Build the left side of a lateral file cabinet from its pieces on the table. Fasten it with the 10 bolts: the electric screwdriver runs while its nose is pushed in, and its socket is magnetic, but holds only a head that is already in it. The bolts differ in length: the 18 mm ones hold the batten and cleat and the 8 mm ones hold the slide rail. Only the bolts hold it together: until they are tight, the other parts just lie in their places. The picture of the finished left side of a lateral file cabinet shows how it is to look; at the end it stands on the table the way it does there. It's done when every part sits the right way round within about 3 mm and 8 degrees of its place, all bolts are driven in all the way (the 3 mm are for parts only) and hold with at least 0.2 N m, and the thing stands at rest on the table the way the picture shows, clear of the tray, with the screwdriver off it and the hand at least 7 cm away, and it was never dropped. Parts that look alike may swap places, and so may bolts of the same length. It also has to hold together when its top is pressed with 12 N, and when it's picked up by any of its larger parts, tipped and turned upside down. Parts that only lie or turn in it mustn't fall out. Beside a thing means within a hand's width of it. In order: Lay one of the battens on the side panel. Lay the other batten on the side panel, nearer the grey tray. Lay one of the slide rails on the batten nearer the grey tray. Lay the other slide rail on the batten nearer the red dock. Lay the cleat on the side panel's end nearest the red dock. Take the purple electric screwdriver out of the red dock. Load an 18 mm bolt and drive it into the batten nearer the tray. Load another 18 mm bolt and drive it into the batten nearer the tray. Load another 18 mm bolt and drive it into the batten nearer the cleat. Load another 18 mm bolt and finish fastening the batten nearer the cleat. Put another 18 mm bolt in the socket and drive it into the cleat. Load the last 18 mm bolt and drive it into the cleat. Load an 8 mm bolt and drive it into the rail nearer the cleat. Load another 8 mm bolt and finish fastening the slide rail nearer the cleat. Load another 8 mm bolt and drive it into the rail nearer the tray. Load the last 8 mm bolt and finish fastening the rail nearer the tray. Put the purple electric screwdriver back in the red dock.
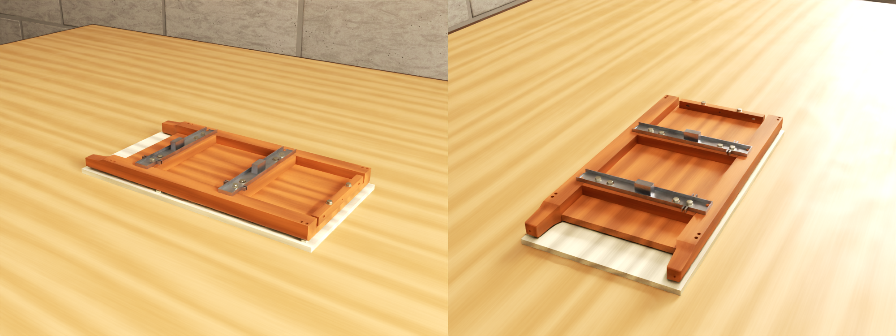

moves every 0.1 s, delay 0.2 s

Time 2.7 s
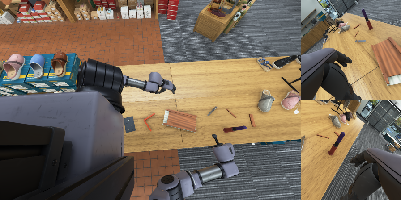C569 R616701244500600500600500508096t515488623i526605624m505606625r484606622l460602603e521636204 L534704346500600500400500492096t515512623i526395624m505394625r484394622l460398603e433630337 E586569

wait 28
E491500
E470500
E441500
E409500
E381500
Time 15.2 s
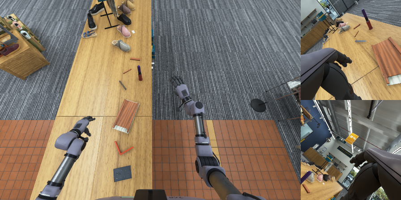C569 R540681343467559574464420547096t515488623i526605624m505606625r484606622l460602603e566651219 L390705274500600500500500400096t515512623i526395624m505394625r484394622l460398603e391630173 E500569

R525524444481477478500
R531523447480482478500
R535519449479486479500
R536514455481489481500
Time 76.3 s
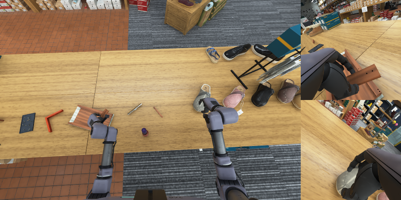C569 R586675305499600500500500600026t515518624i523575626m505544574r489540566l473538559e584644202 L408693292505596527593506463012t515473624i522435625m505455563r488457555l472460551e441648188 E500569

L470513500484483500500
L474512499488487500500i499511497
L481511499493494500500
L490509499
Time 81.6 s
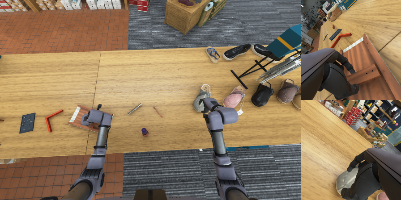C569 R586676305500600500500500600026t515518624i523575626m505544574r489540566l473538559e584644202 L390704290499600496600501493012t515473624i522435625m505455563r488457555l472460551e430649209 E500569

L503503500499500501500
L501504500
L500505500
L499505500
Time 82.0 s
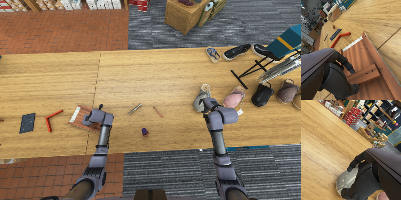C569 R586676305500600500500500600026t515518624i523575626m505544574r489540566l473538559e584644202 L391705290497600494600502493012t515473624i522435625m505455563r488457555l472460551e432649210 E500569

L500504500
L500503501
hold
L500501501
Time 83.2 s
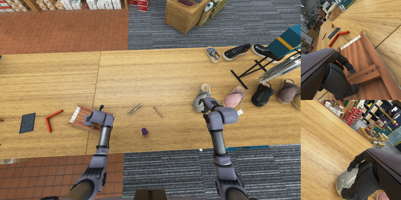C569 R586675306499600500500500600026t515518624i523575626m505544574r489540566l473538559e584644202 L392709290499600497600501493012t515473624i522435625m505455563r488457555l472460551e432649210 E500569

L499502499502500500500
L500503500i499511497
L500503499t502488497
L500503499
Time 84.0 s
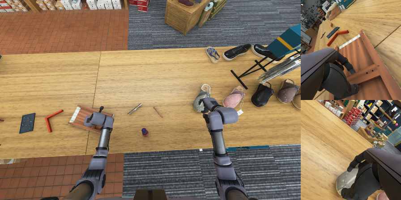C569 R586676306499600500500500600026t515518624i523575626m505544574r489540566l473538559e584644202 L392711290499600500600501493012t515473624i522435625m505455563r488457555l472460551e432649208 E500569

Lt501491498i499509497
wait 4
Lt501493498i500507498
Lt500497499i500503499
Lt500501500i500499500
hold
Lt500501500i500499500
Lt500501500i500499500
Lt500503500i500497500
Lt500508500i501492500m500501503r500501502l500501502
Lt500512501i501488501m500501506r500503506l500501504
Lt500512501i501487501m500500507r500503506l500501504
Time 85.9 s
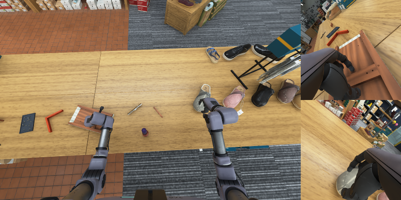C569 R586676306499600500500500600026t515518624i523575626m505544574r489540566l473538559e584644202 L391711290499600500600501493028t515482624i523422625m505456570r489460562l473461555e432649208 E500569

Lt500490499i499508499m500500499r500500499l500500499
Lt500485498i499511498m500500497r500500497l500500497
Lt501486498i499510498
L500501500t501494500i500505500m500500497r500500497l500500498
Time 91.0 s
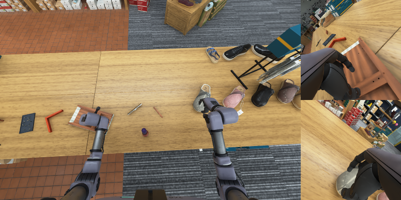C569 R586675306499600500500500600026t515518624i523575626m505544574r489540566l473538559e584644202 L385705291499600500597501476025t515481624i523426626m505456574r489460566l473462559e424648204 E500569

L471491507500528500500
L472492506501527500500
L473494505501527499500
L473495504500527499500
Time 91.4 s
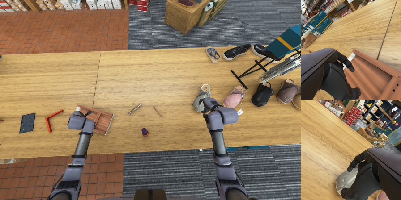C569 R586675305499600500500500600026t515518624i523575626m505544574r489540566l473538559e584644202 L373700294499600499579500439025t515481624i523425626m505456574r489460566l473462559e406641198 E500569

L473495505500527500500
L473496505500527500500
L475497505500526499500
L477497505500526499500
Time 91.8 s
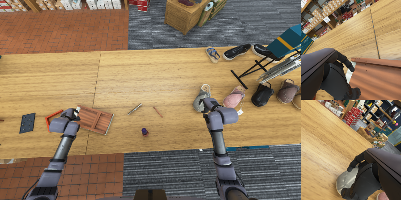C569 R586676305499600500500500600026t515518624i523575626m505544574r489540566l473538559e584644202 L361698296500600500548500412025t515481624i523425626m505456574r489460566l473462559e389631197 E500569

L479497505500526500500
L485497504501522500500
L492498502501517500500
L497499500500510500500
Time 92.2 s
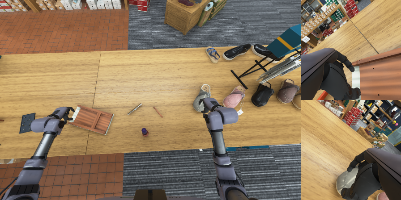C569 R586676305499600500500500600026t515518624i523575626m505544574r489540566l473538559e584644202 L351696298500600499511499401025t515481624i523425626m505456574r489460566l473462559e378622202 E500569

L499499500
L500499500499501499500
L500500500
L500501500500501500500
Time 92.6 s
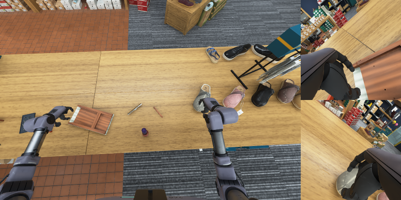C569 R586676305499600500500500600026t515518624i523575626m505544574r489540566l473538559e584644202 L349696299500600500494500400025t515481624i523425626m505456574r489460566l473462559e376618205 E500569

hold
hold
hold
hold
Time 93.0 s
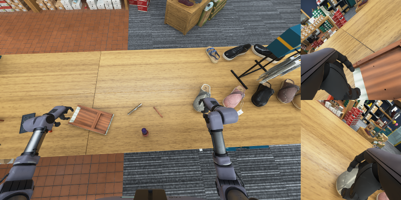C569 R586676305499600500500500600026t515518624i523575626m505544574r489540566l473538559e584644202 L349696299500600500493500400025t515481624i523425626m505456574r489460566l473462559e376618205 E500569

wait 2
B500503500
B500509500
B499516500
B499523501
B499529501
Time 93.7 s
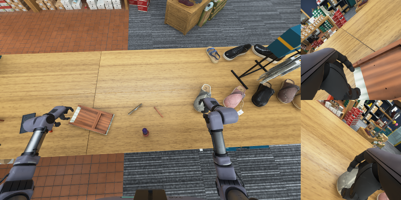C569 R585675306500600500500500600026t515518624i523575626m505544574r489540566l473538559e584644202 L348696299500600500493500400025t515481624i523425626m505456574r489460566l473462559e375618205 E500569

L499499500 B499536501
B499541501
B499547502
B498551502
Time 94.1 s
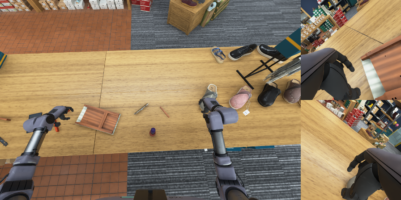C569 R583678305500600500500500600026t515518624i523575626m505544574r489540566l473538559e584646201 L346698298500600500493500400025t515481624i523425626m505456574r489460566l473462559e375621205 E500569

B498557502
B498560501
B498563501
B498567502
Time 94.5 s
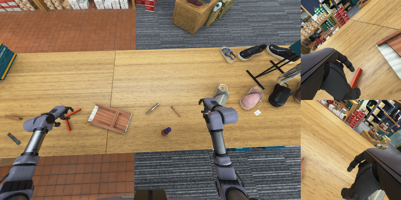C569 R583681305499600500500500600026t515518624i523575626m505544574r489540566l473538559e584650201 L346701300500600500492500400025t515481624i523425626m505456574r489460566l473462559e376624206 E500569

B498569502
B497571502
B497572502
B497573502
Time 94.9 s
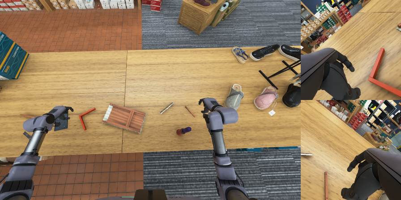C569 R583678304499600500500500600026t515518624i523575626m505544574r489540566l473538559e585647201 L346698298500600500493500400025t515481624i523425626m505456574r489460566l473462559e377621204 E500569

B498572502
B498572502
B498569502
B498568502
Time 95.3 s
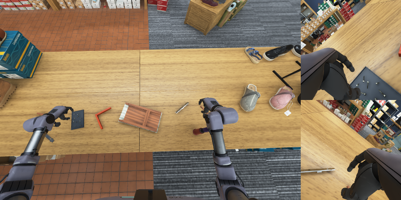C569 R582678307499600500498500600026t515518624i523575626m505544574r489540566l473538559e586646203 L345698296500600500494500400025t515481624i523425626m505456574r489460566l473462559e377621203 E500569

B498564502
B498561502
B498557502
B498553502
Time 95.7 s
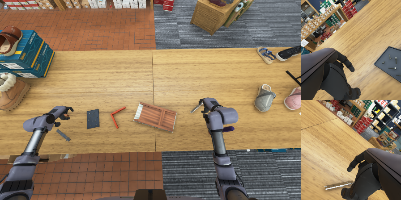C569 R585680305499600500499500600026t515518624i523575626m505544574r489540566l473538559e588648202 L348700297500600500494500400025t515481624i523425626m505456574r489460566l473462559e379622204 E500569

B498547501
B498543501
B499536501
B499530501
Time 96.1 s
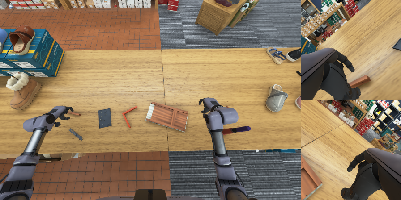C569 R586678306500600500500500600026t515518624i523575626m505544574r489540566l473538559e586646202 L349698301500600500492500400025t515481624i523425626m505456574r489460566l473462559e378620207 E500569

B499524501
B500518501
B500511500
hold
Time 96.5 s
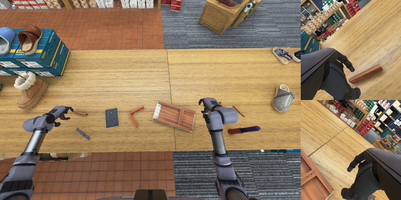C569 R586678305499600500500500600026t515518624i523575626m505544574r489540566l473538559e585647201 L349698298500600500493500400025t515481624i523425626m505456574r489460566l473462559e377621205 E500569

hold
hold
hold
hold
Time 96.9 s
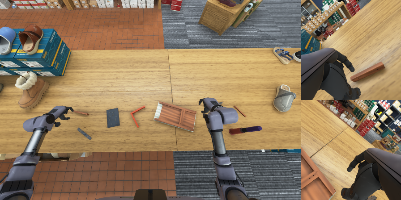C569 R589679305500600500500500600026t515518624i523575626m505544574r489540566l473538559e586648201 L352700299500600500493500400025t515481624i523425626m505456574r489460566l473462559e378622205 E500569

hold
hold
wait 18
L501502501
L506510506500499500500
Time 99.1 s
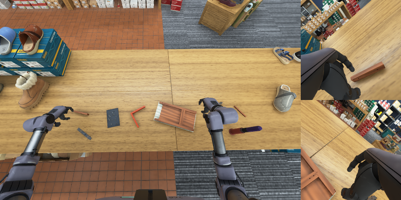C569 R588680305499600500500500600026t515518624i523575626m505544574r489540566l473538559e587648201 L351700299500600500493500400025t515481624i523425626m505456574r489460566l473462559e378622205 E500569

L511519510
L515527512500498500500
L514530511
L510526508
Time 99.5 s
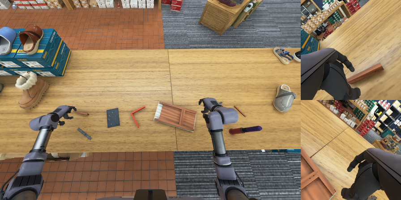C569 R588680305500600500500500600026t515518624i523575626m505544574r489540566l473538559e587648201 L355705302501600500494500400025t515481624i523425626m505456574r489460566l473462559e382627208 E500569

L504517504
L501510501
L500504500
L499501497
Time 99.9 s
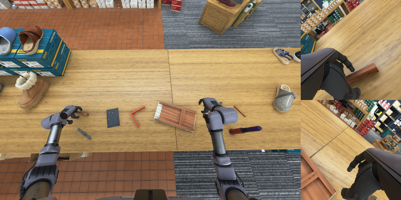C569 R588680305500600500500500600026t515518624i523575626m505544574r489540566l473538559e586648201 L358715304501600500495500400025t515481624i523425626m505456574r489460566l473462559e390634215 E500569

L499499495
L499498494
L499497494
L499497494
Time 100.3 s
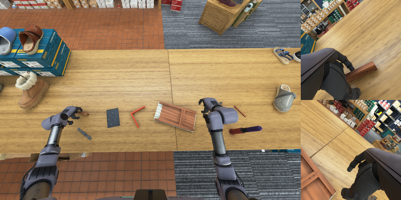C569 R588680305499600500500500600026t515518624i523575626m505544574r489540566l473538559e587648201 L358716303500600500495500400025t515481624i523425626m505456574r489460566l473462559e391634214 E500569

L499497494
L499498495
L499498496
L499497496
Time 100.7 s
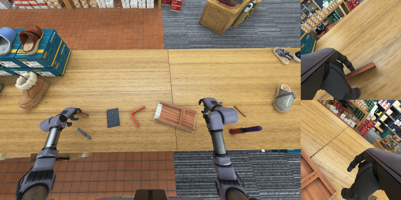C569 R588680305499600500500500600026t515518624i523575626m505544574r489540566l473538559e587648201 L358714300500600500495500400025t515481624i523425626m505456574r489460566l473462559e389633211 E500569

L499497497
hold
L500500500
hold
